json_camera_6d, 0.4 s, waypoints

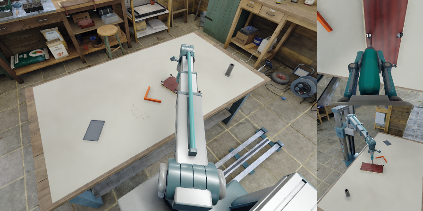R 151 -186 1085, -6 59 80, 68 -57 47, 28. Base. Camera 902, 0 -61 -79
{"arm": {"position": [0.151, -0.186, 1.085], "rotation": [-0.732, -0.571, 0.372, 0.679, -0.568, 0.466], "gripper": 0.028}, "base": [0.000, 0.000, 0.000]}

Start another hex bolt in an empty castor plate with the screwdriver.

{"arm": {"position": [0.151, -0.187, 1.083], "rotation": [-0.732, -0.571, 0.371, 0.679, -0.566, 0.467], "gripper": 0.000}, "base": [0.000, 0.000, 0.001]}
